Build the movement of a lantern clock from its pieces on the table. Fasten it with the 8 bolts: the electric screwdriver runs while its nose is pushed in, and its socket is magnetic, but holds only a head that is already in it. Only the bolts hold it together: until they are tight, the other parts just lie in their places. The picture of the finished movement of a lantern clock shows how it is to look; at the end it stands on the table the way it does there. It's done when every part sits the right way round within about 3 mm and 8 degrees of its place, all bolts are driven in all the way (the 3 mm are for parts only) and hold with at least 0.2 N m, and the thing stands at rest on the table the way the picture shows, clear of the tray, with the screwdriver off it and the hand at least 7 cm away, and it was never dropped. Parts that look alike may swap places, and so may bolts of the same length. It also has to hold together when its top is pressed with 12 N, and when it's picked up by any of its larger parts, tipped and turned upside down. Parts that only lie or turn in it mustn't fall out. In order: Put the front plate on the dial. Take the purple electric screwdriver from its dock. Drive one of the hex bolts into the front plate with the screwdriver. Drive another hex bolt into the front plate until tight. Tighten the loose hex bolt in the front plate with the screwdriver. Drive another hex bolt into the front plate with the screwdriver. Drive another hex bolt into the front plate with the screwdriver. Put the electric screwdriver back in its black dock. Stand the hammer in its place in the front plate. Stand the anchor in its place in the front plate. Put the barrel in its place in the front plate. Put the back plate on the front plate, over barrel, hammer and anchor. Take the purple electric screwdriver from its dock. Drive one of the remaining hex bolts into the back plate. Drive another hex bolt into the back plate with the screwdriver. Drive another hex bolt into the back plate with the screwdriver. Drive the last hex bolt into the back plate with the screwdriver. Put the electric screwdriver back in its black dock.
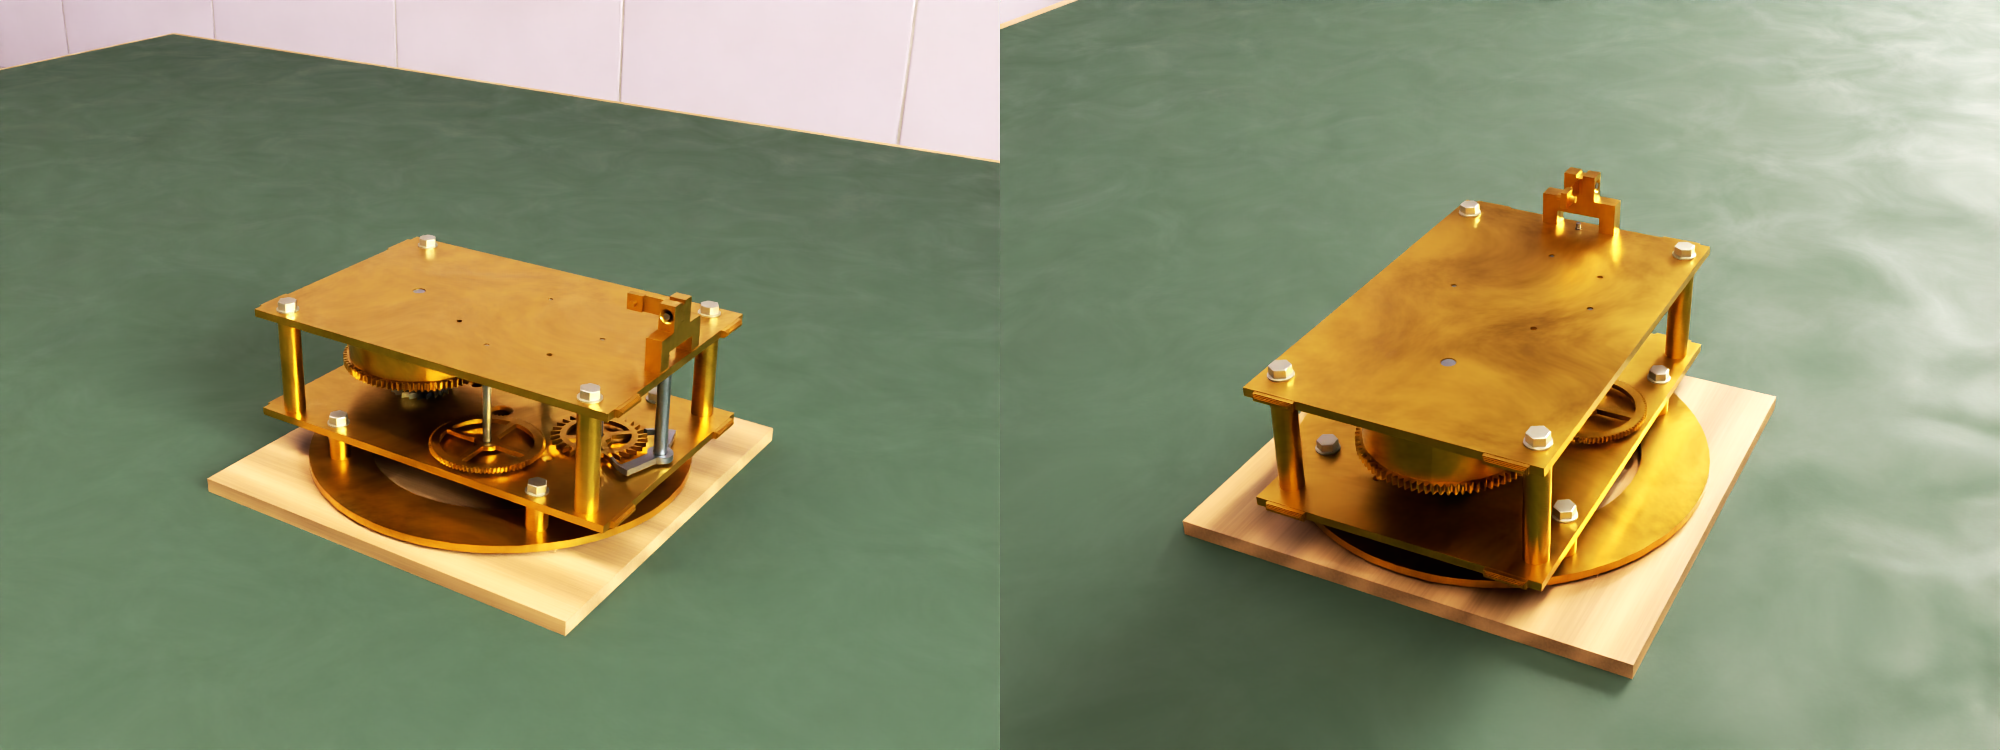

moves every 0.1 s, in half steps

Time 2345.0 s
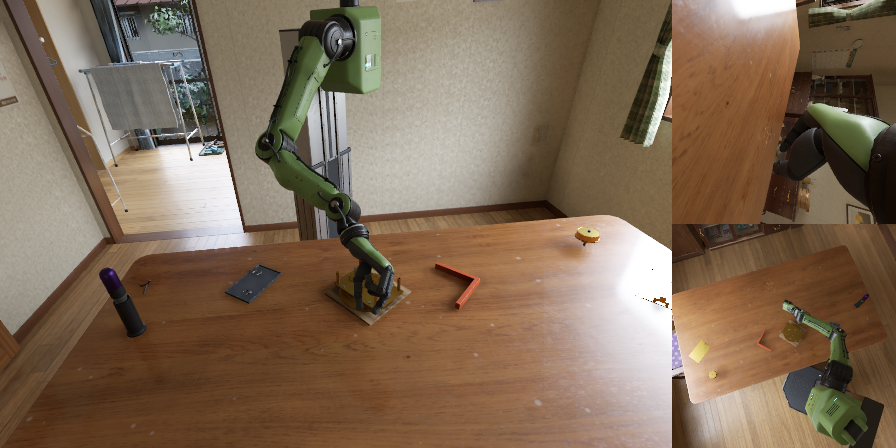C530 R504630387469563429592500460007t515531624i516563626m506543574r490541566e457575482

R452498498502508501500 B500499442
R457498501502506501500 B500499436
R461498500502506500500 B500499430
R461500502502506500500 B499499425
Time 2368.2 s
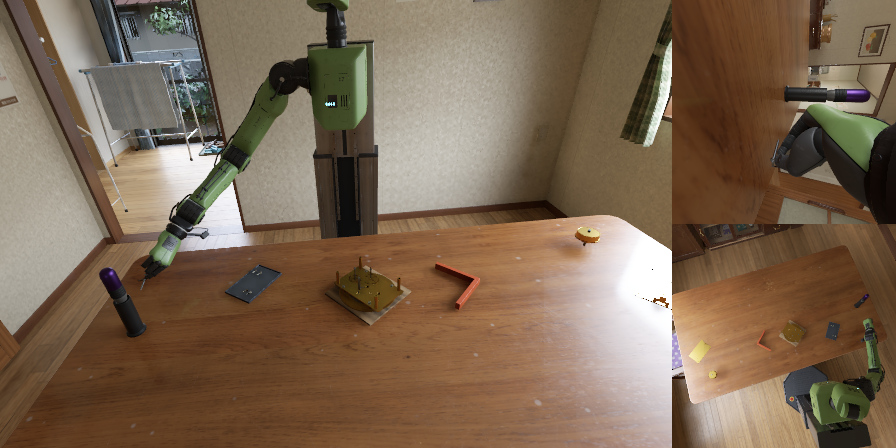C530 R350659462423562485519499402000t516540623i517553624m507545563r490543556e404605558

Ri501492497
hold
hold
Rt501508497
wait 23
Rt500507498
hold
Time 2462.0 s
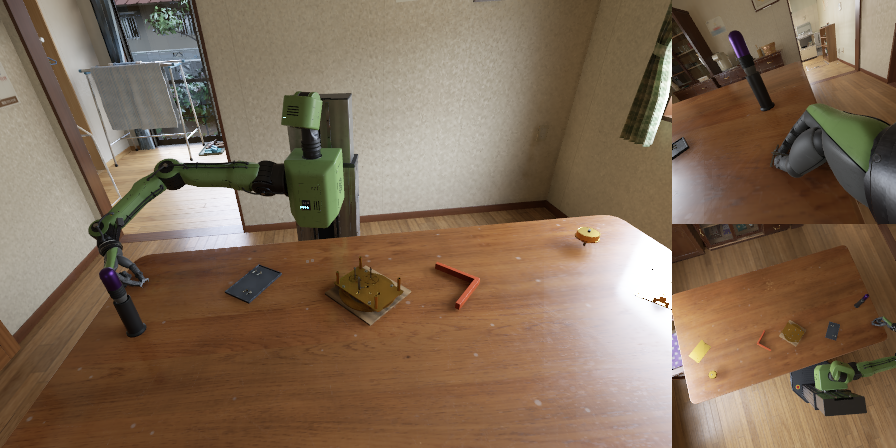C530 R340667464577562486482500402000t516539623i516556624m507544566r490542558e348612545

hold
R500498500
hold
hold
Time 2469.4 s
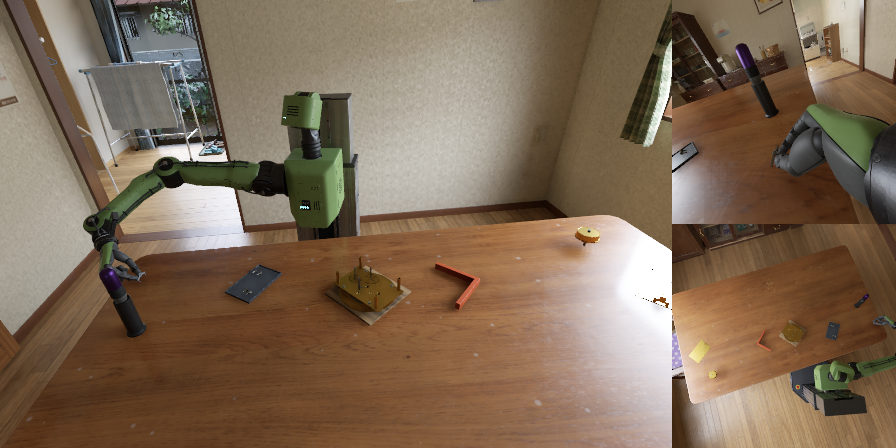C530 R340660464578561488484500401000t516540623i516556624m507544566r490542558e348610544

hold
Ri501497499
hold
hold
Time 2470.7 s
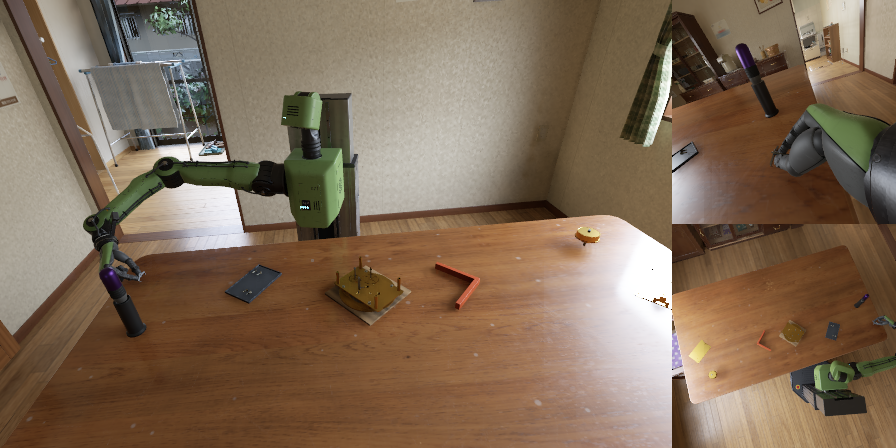C530 R340660464578561488484500401000t517540623i516556625m507544566r490542558e348610544

hold
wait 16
Rt499503499
hold
hold
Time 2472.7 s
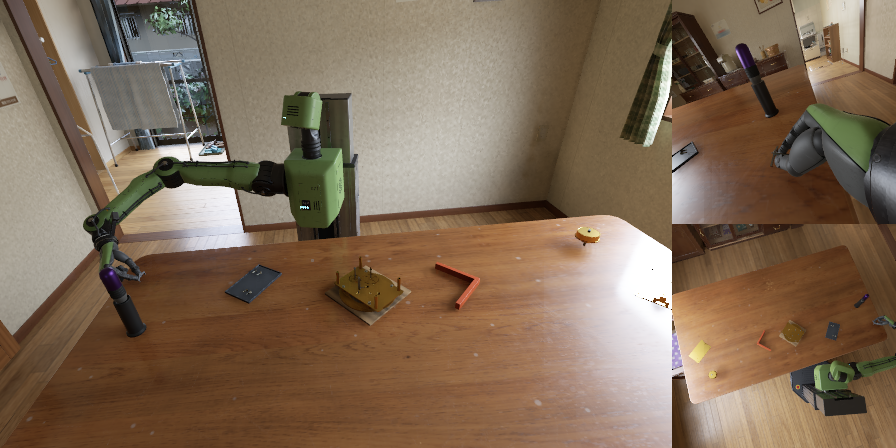C530 R340660464578561488484500401000t516540623i516556625m507544566r490542558e348610544

hold
Rt501502499
hold
hold
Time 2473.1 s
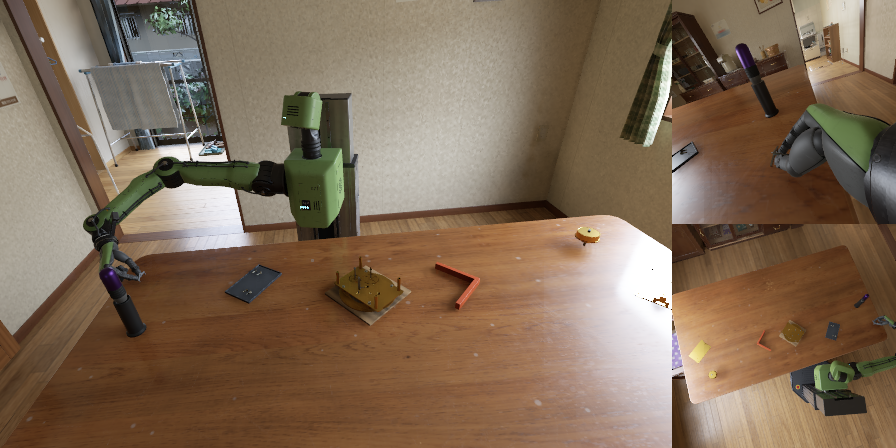C530 R340660464578561488484500401000t516539623i516556625m507544566r490542558e348610544

hold
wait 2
Rt500503500
hold
hold
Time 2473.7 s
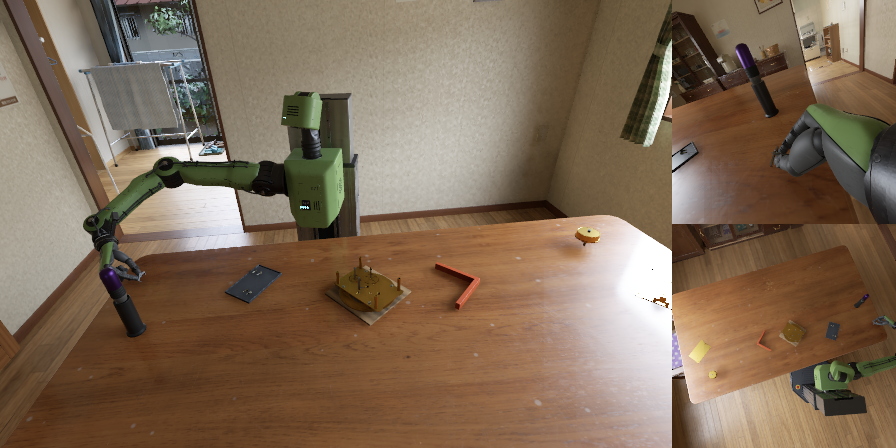C530 R340660464578561488484500401000t516539623i516556625m507544566r490542558e348610544

hold
hold
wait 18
R500496500
R502490500
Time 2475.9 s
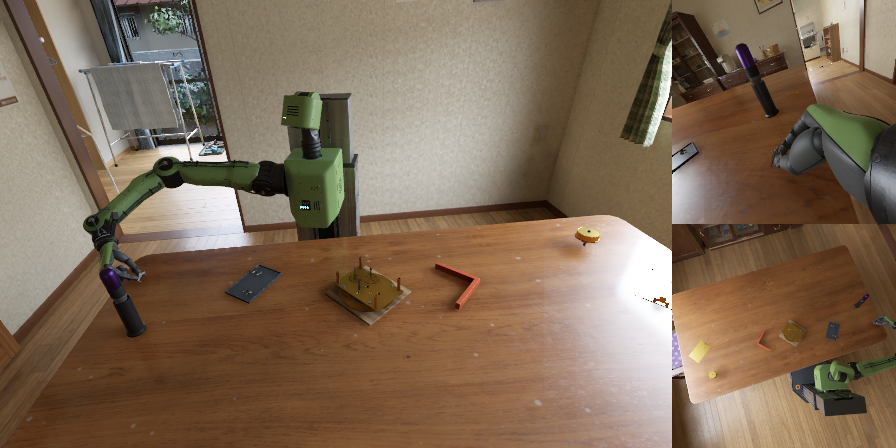C530 R340660464578561488484500401000t516540624i516556625m507544566r490542558e348610544

R503480497500498498500
R507466494497498497500t500504499
R508452490497498495500
R509432487495498495500
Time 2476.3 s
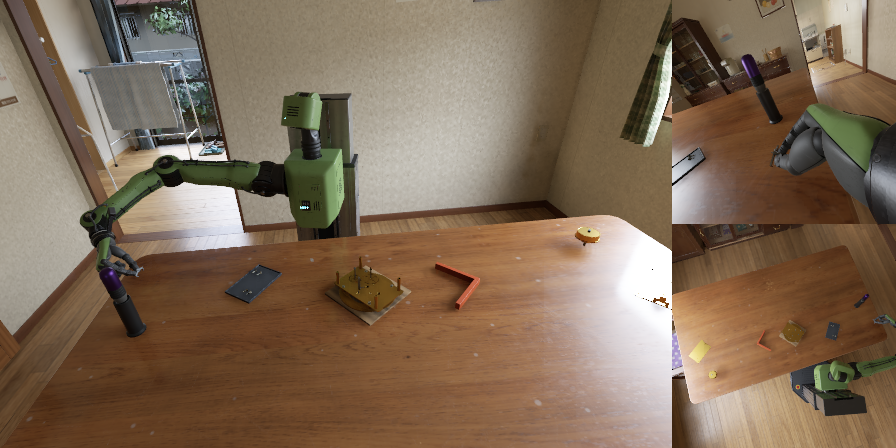C530 R341653462580559488486499401000t516540624i516556625m507544566r490542558e349608543

R511420487495498495500
R512412489497498497500
R510408489500498498500
R510406491500498500500
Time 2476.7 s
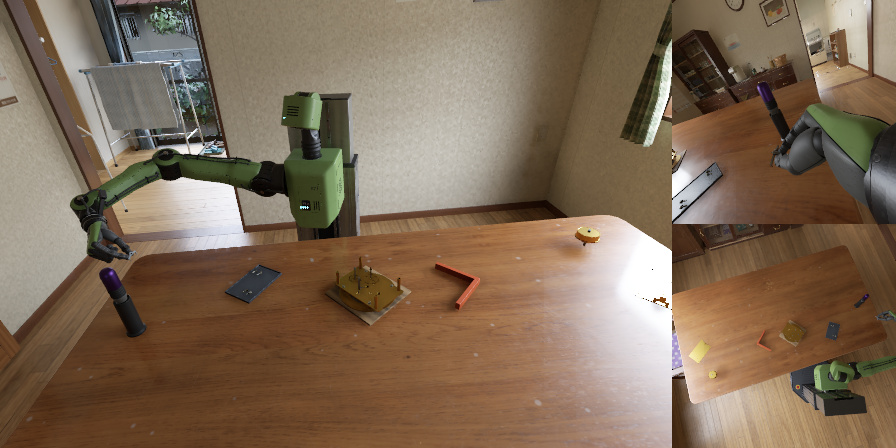C530 R343636460581557488488497401000t516540624i516556625m507544566r490542558e350601543

R508408492503500503500
R507416494503500505500
R505428497503502505500
R505442497503502503500
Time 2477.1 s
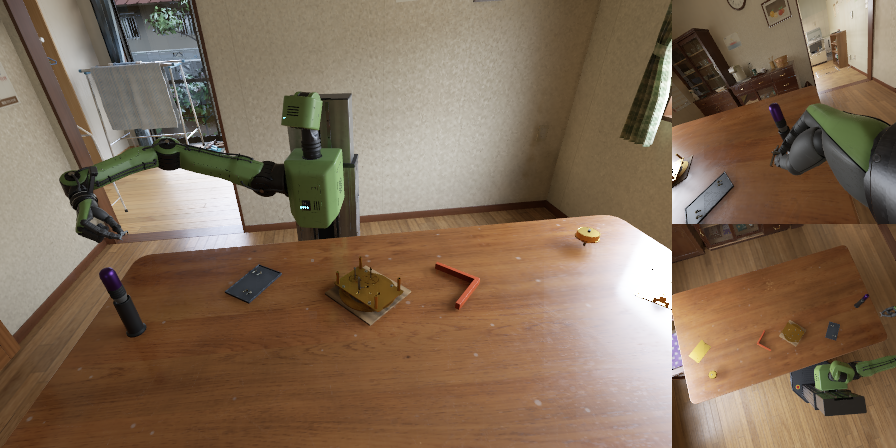C530 R344618458579560489488499401000t516540624i516556625m507544566r490542558e353591541

R504456499
R504472499502500501500
R502484500
R500494500500500500500
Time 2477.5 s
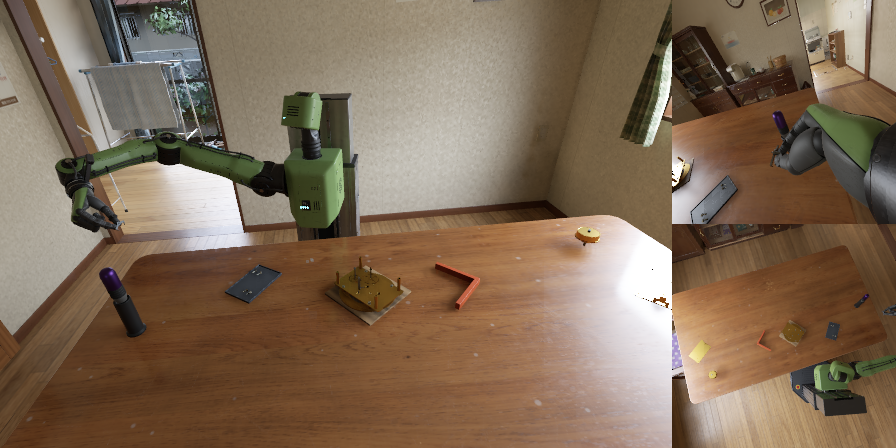C530 R345612458578561490487500401000t516540624i516556625m507544566r490542558e355587541

hold
hold
hold
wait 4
B499500502
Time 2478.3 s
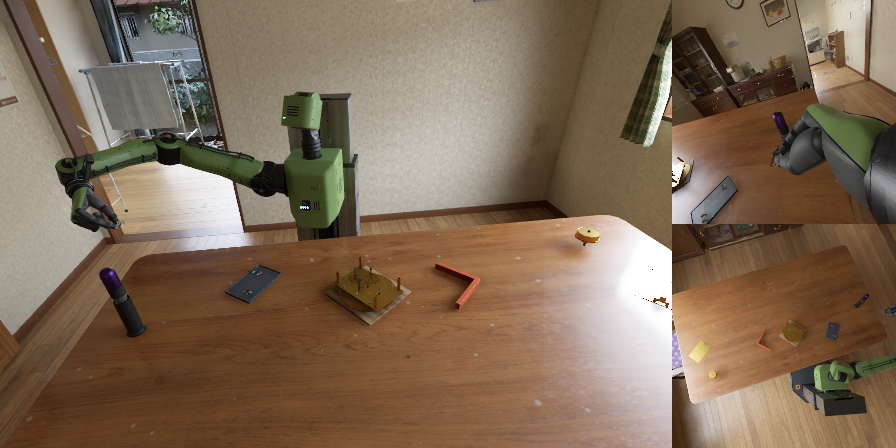C530 R345611458578561489487500401000t516540624i516556625m507544566r490542558e355587541

R507500494 B496500508
R518500489500498502500 B491500517
R531500484 B486500527
R540500479500496502500 B482499537
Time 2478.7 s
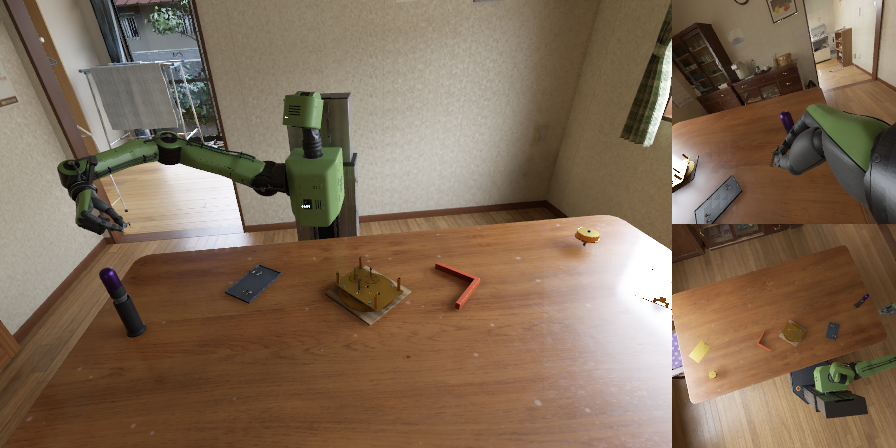C530 R353612454578562494492500400000t516540624i516556625m507544566r490542558e356586539

R543502481499496504500 B477499546
R541504483 B473499552
R536502489499498502500 B470498558
R533502492499498502500 B467498566
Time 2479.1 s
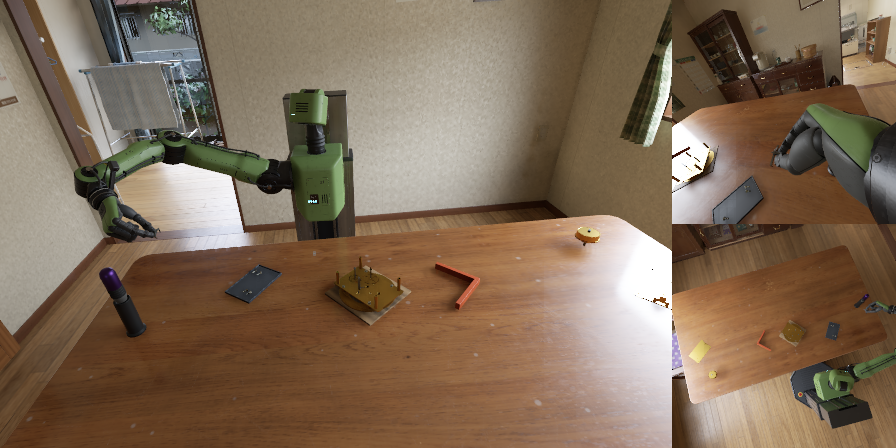C530 R379612445577563507509500400000t516540624i516556625m507544566r490542558e362584532

R533502492 B463498571
R528502497499498502500 B461497575
R523500502 B459497580
R521502501 B458497582
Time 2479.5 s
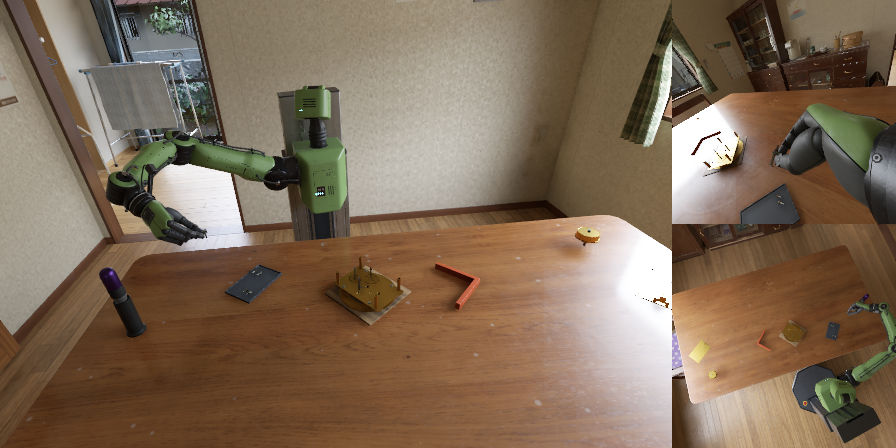C530 R412613442572565524533499405000t516540624i516556625m507544566r490542558e372582523

R515502500500500500500 B457497583
R511500503 B456496585
R507500502498498500500 B457496584
B458496582
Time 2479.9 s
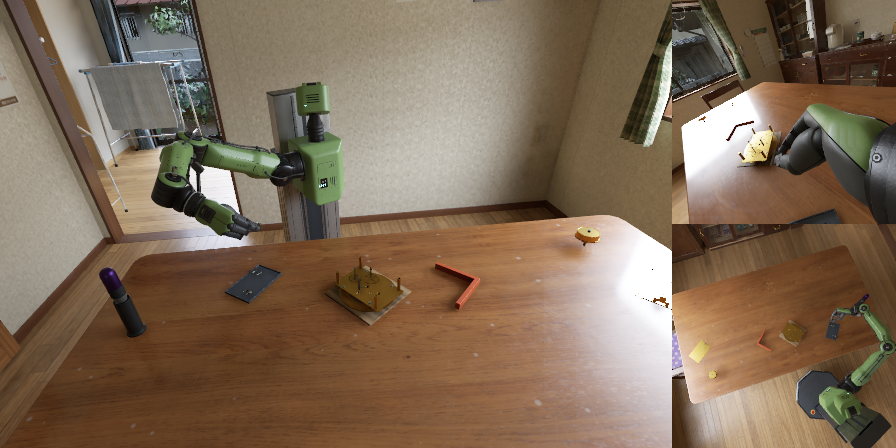C530 R445613448564565542555499417000t516540624i516556625m507544566r490542558e384581517

R495500497500500500500 B459497579
R490500494i501496499 B460497575
R486498493502502500500 B463497571
R485498491 B466497567
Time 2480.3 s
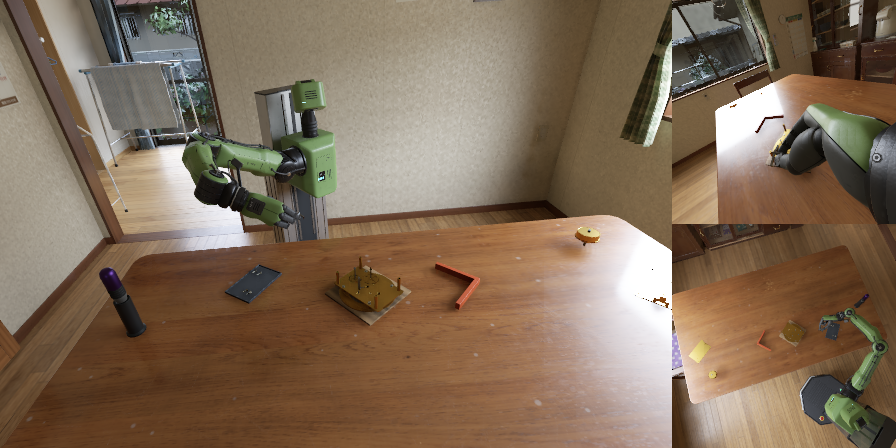C530 R469613459553565555572499431000t516540624i516556625m507544566r490542558e395582513

R484498487502502500500i500496499 B469498559
R480498485501502498500 B473498551
R473496482501502498500 B477498544
R472498478502502500500 B481499537
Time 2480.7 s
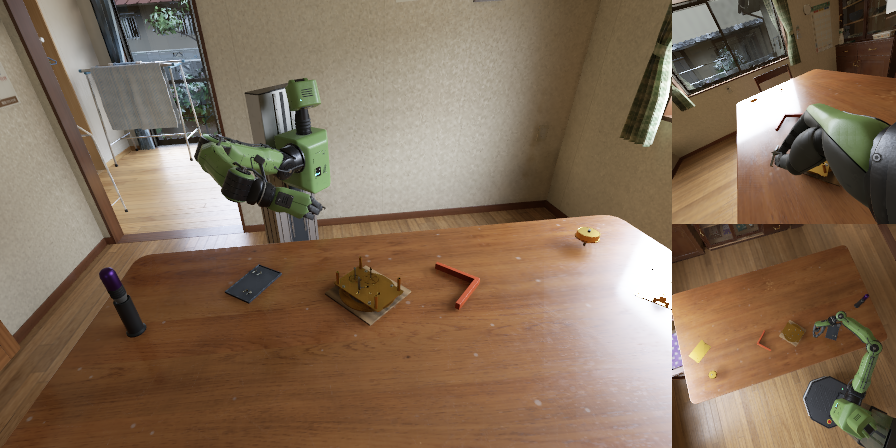C530 R481612468545564562582499442000t516540624i516556625m507544566r490542558e404583511

R472498478504502499500 B485499528
R469496477504504499500 B490499520
R467496475 B495499511
R469498477502502500500 B499499509
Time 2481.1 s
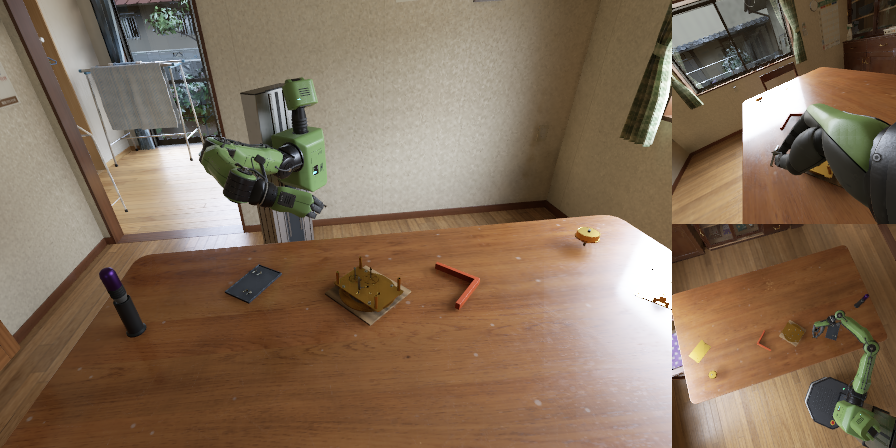C530 R480612467543562565584500445000t516540624i516556625m507544566r490542558e406586511

R482500486 B501499516
R502500501 B501499523
R515500511 B500499519
R503498503
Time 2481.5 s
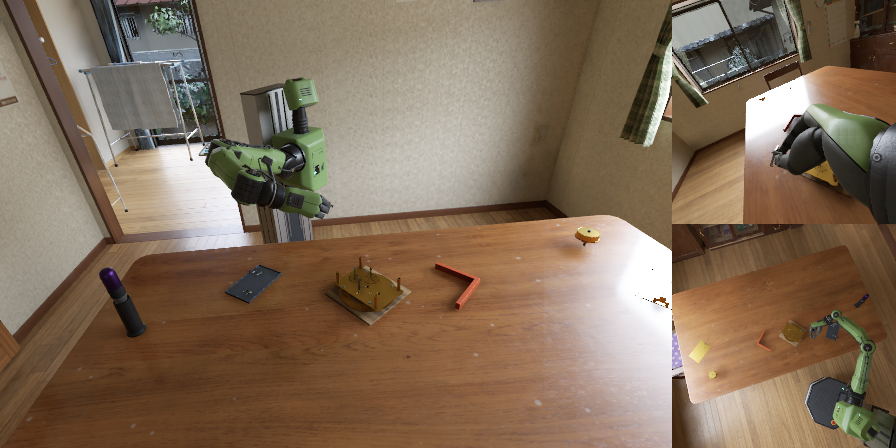C530 R487612468540562568586500449000t516540624i516556625m507544566r490542558e412586508

R481498488
R472498480502502500500
R482498486502502500500
R493498496
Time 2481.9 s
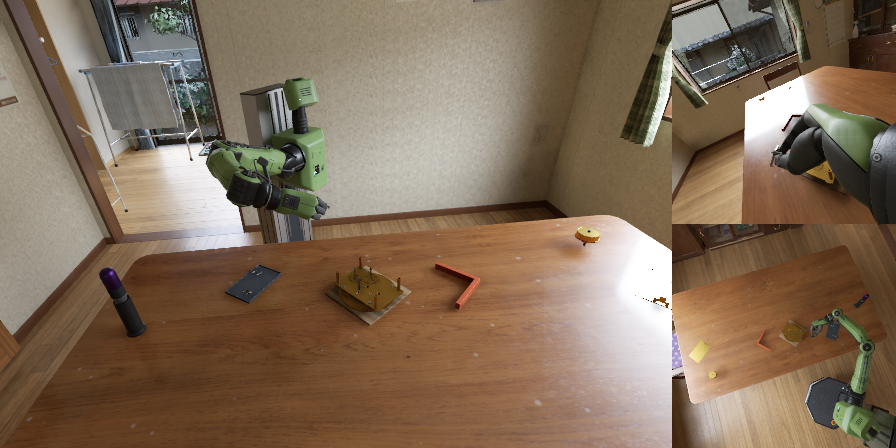C530 R483611465541561568585500448000t516540624i516556625m507544566r490542558e412587508

hold
R500500500
hold
hold
hold
B500500500
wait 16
R500498500
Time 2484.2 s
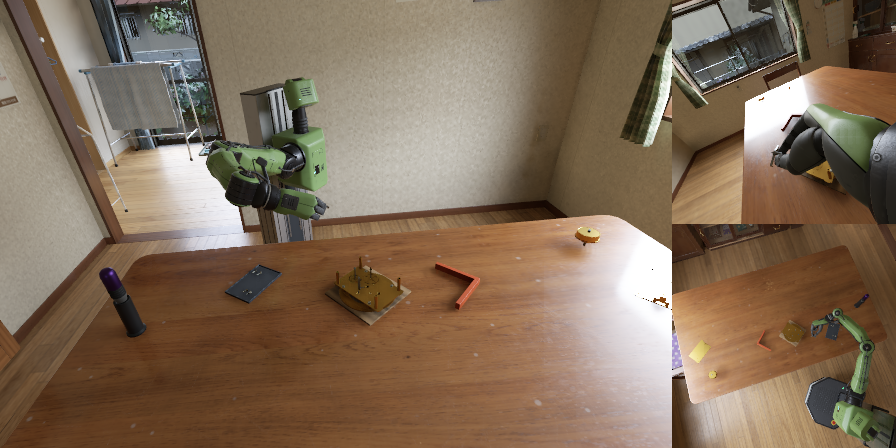C530 R483611465541561567585500448000t516540624i516556625m507544566r490542558e412587508

R500490500
R500480500e500480500
R500478502
R500486502
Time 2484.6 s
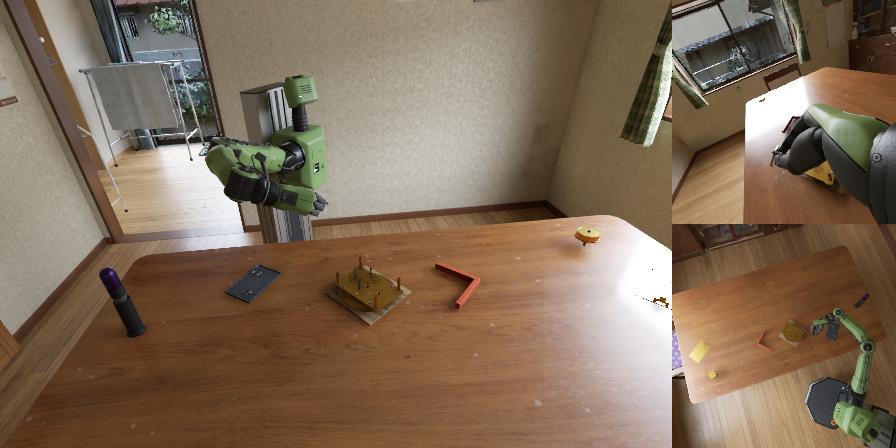C530 R483608465541561567585500448000t516540624i516556625m507544566r490542558e412584508

R500498500
hold
hold
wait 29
Rt500503499i501497499
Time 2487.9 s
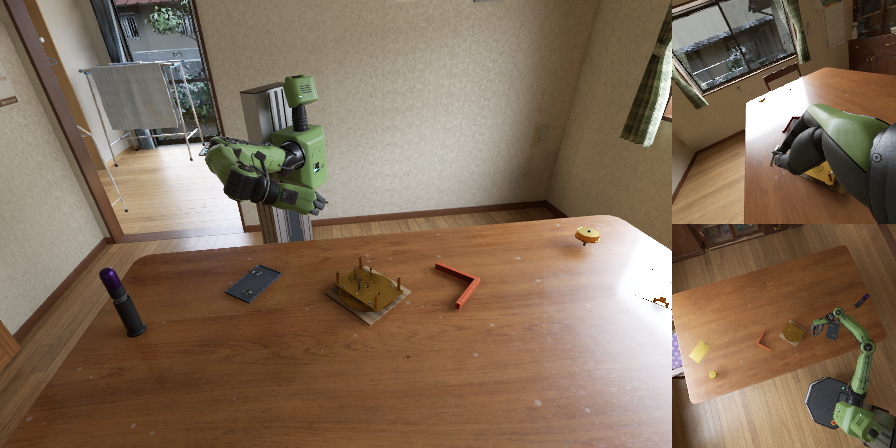C530 R483608465541561567585500448000t516540624i516556625m507544566r490542558e412584508

R502504500496498499500t500502499m500500501r500499501
R504508499491496498500i500498499
R507510496486496495500t500501500m500500502r500499502
R511512495482494492500
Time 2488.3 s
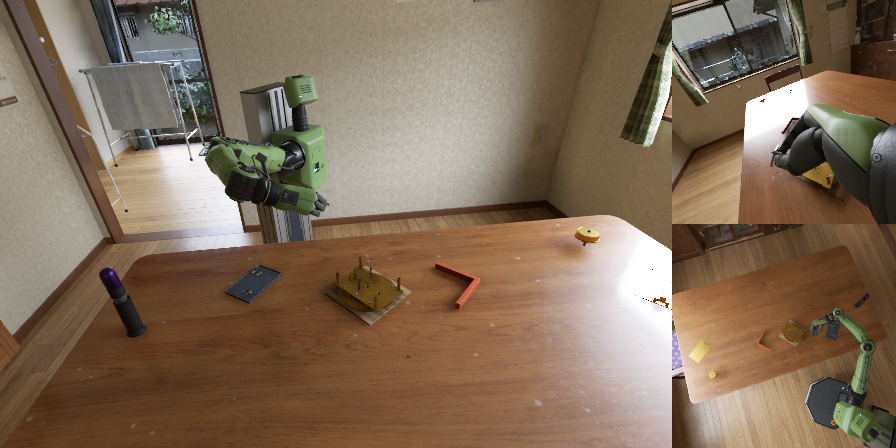C530 R484609465541564565586496450000t516540624i516556625m507544567r490541560e412585508

R513518495475492490500i500498500
R517522494468490490500m499500501r500500501
R519524493466490490500
R517522494466490490500r500500501
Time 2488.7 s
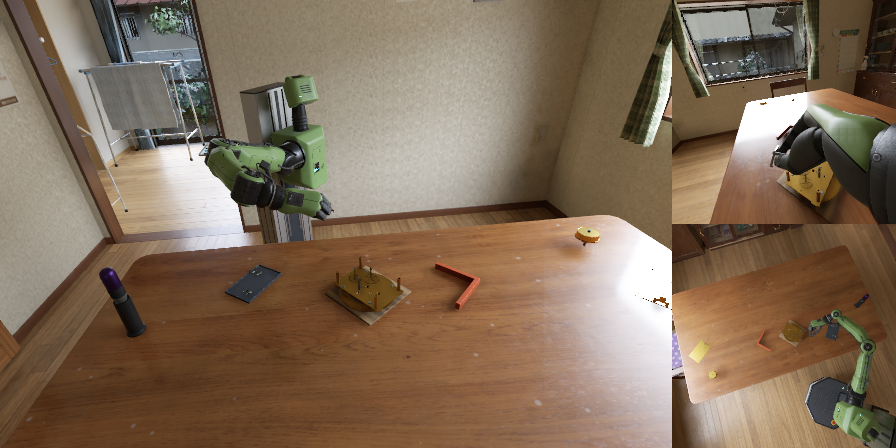C530 R487614463542574553588480458000t516539624i516556625m506544569r490541561e411586508

R517522494466490490500m500500501
R515524496466490490500
R515524496467488492500
R514524497465488492500
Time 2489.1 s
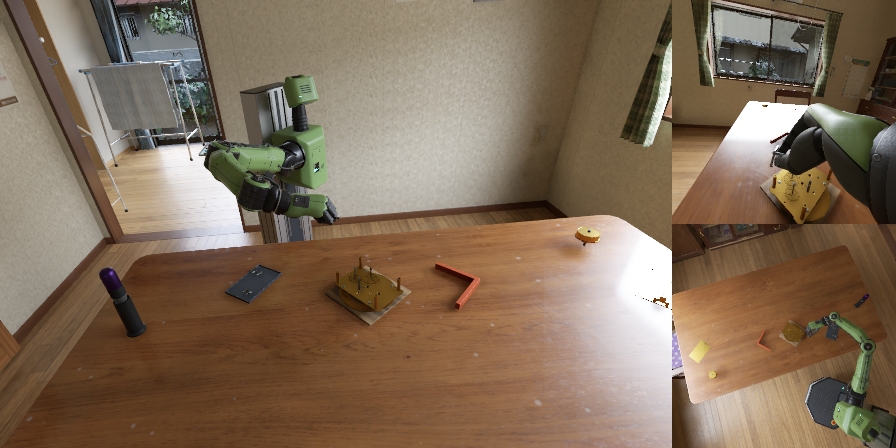C530 R490620461544582537589465472000t516539624i516556625m506544570r490541562e410587507

R514522497465488492500
R512524497467488492500r500500501
R512524497467488494500
R512524499467486494500
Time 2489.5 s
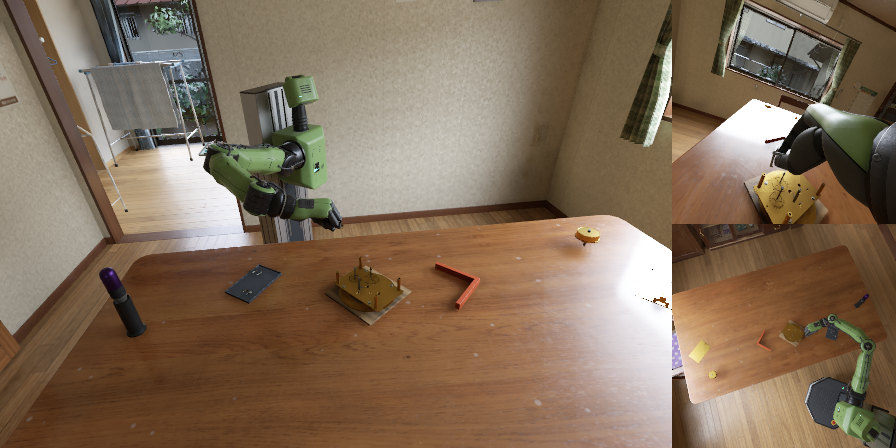C530 R493625460546587520589455490000t516539624i516556625m506544570r490541562e409589507

R510522499466486494500
R510522499466486494500
R510522498466486496500
R510522499468486496500
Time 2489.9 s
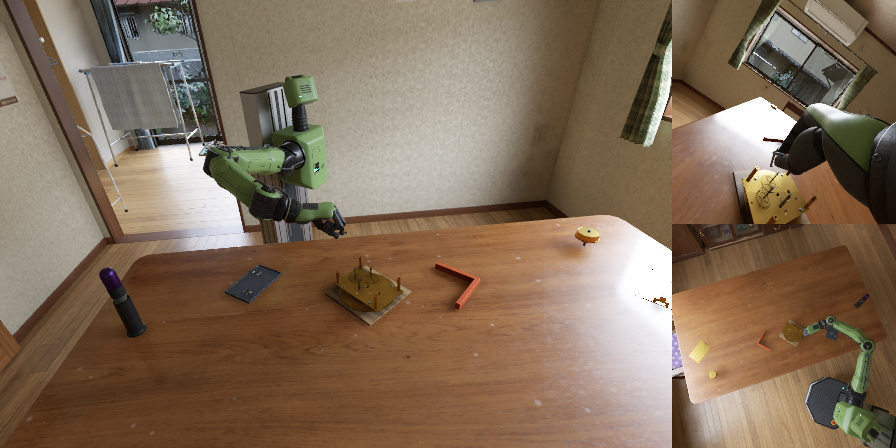C530 R495630458548588503587452511000t516539624i516556625m506544570r490541562e409591507

R508522500467486494500
R508522500467484494500
R506522499466484496500
R508522498466484496500
